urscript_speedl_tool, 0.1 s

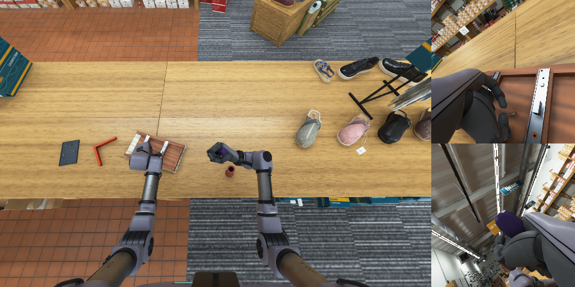R -35 571 154, -82 -19 -53, -39 -49 78, 0, tips 35 64 103, 21 39 66, 5 38 66, -11 34 62, -26 31 59. L -364 854 273, 0 100 0, 46 0 -89, 0, tips 15 -35 108, 22 -57 110, 5 -43 74, -11 -40 66, -27 -38 60. Base. Head 0 69. Camera 1645, 0 93 36, 100 0 0

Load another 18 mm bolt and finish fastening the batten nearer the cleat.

speedl(in_tool([0.000, 0.000, 0.000, 0.00, 0.00, 0.00]), a=5) # right
rq_move(255) # right
set_thumb([0.000, 0.000, 0.000]) # right
set_index([0.000, 0.000, 0.000]) # right
set_middle([0.000, 0.000, 0.000]) # right
set_ring([0.000, 0.000, 0.000]) # right
set_little([0.000, 0.000, 0.000]) # right
speedl(in_tool([-0.003, -0.003, 0.034, 0.00, 0.00, 0.00]), a=5) # left
rq_move(255) # left
set_thumb([0.000, 0.000, 0.000]) # left
set_index([0.000, 0.000, 0.000]) # left
set_middle([0.000, 0.000, 0.000]) # left
set_ring([0.000, 0.000, 0.000]) # left
set_little([0.000, 0.000, 0.000]) # left
set_base([0.000, 0.000, 0.00])
set_head([0.00, 0.00])
